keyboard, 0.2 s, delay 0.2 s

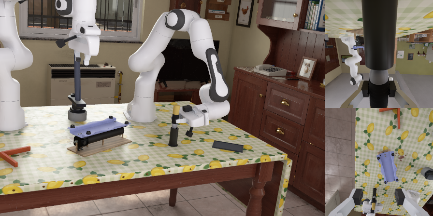R -294 282 1611, -1 100 0, -59 0 81, 56. L 117 568 1854, -90 18 -40, 40 0 -92, 31. Camera 699, 2 27 96, 100 -9 0

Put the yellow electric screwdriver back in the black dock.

L> f2 w1 x4
